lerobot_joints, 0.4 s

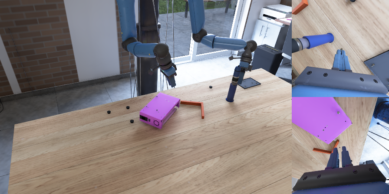R joints -12 -1 110 21 -104 -75, 415 -69 904, -1 35 -94, -100 -4 -1, 14. L joints 37 7 88 26 -93 1, 459 381 842, 28 -34 -90, -53 73 -44, 2. Torso joints 745. Base. Camera 1356 -606 1547, -77 31 -56, 37 93 0
{"right_j1.pos": -11.5, "right_j2.pos": -0.9, "right_j3.pos": 109.7, "right_j4.pos": 20.6, "right_j5.pos": -104.3, "right_j6.pos": -75.0, "right_grip.pos": 15, "left_j1.pos": 37.4, "left_j2.pos": 6.9, "left_j3.pos": 87.8, "left_j4.pos": 26.5, "left_j5.pos": -93.5, "left_j6.pos": 1.0, "left_grip.pos": 2, "t1.pos": 745.1, "forward.pos": 0.0, "left.pos": 0.0, "turn_left.pos": 0.0}

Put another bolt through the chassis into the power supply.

{"right_j1.pos": -15.2, "right_j2.pos": 1.7, "right_j3.pos": 110.5, "right_j4.pos": 24.4, "right_j5.pos": -105.1, "right_j6.pos": -70.7, "right_grip.pos": 15, "left_j1.pos": 34.0, "left_j2.pos": 3.3, "left_j3.pos": 100.6, "left_j4.pos": 35.5, "left_j5.pos": -105.4, "left_j6.pos": 33.3, "left_grip.pos": 0, "t1.pos": 745.1, "forward.pos": 0.0, "left.pos": 0.0, "turn_left.pos": 0.0}
